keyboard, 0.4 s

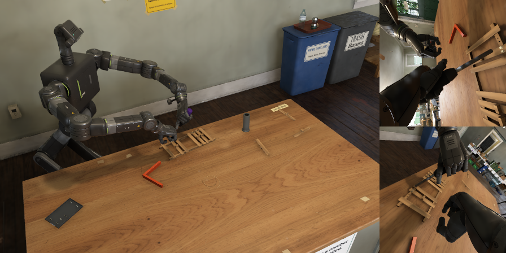R -163 1110 1366, 0 100 0, 84 0 55, 4, tips 18 34 106, 18 60 108, 7 44 74, -10 40 66, -21 39 59. L -44 1088 1481, 61 71 -35, 44 5 89, 0, tips 64 -96 79, 21 -30 75, 5 -27 64, -11 -25 60, -29 -45 74. Base. Camera 2001, -3 59 80, 100 5 0

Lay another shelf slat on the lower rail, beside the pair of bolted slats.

R> d1 L> d1 f1 B 31 33 -0.1
